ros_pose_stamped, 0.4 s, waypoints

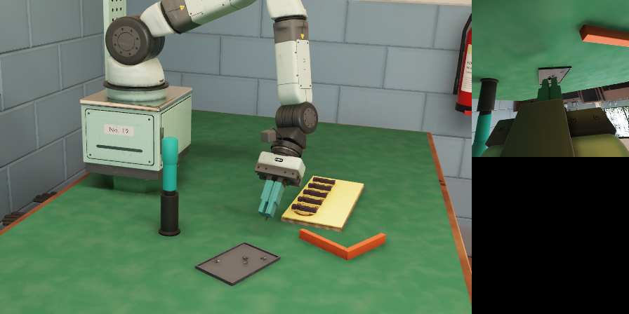R 388 -255 70, -14 -64 -75, 98 -21 0, 5. Camera 577 -1385 552, -21 93 -31, 97 24 4
pose: {position: {x: 0.3880, y: -0.2555, z: 0.0700}, orientation: {x: 0.728, y: 0.588, z: -0.273, w: 0.220}}
gripper: {position: 0.0054}

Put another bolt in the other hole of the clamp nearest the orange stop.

pose: {position: {x: 0.4087, y: -0.1957, z: 0.0693}, orientation: {x: 0.758, y: 0.639, z: -0.104, w: 0.085}}
gripper: {position: 0.0073}
